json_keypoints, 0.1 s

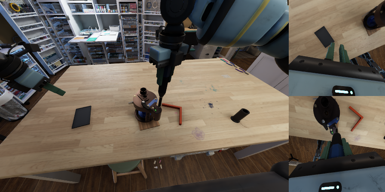R 492 -115 317, -1 0 -100, 39 -92 0, 32. L 521 296 275, 31 -22 -93, -57 -82 1, 17. Base. Head -6 45. Camera 202 -9 531, 70 -8 -71, -11 -99 0
{"right": {"points": [493.2, -115.2, 436.8, 482.2, -91.4, 316.9, 502.5, -138.9, 316.8]}, "left": {"points": [483.5, 322.9, 385.9, 510.1, 281.4, 275.0, 531.0, 311.5, 274.8]}, "base": [0.0, 0.0, 0.000], "head": [-0.110, 0.784]}

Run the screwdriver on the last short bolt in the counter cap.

{"right": {"points": [494.2, -114.4, 427.8, 488.5, -105.9, 307.9, 496.4, -124.3, 307.8]}, "left": {"points": [484.5, 322.5, 385.8, 511.2, 281.4, 274.8, 531.8, 311.0, 274.6]}}
